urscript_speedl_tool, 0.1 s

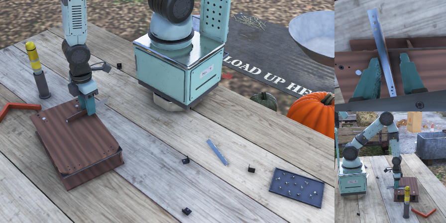R -279 776 916, 0 100 0, 67 0 -74, 32. Camera 871, -1 66 75, 100 1 0

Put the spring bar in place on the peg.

speedl(in_tool([0.000, 0.000, 0.000, 0.00, 0.00, 0.00]), a=5)
rq_move(254)
